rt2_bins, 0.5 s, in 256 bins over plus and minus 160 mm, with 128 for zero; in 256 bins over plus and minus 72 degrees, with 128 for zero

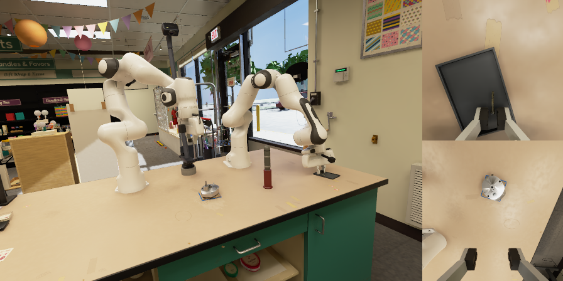R 386 -79 1050, 0 4 -100, 99 12 0, 42. L 484 642 781, 25 -4 -97, -13 -99 0, 11. Camera 1318 -375 1227, -91 38 -18, 40 91 -7

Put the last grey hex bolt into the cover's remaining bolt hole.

0 128 128 128 128 128 128 122 128 128 126 128 128 128 222
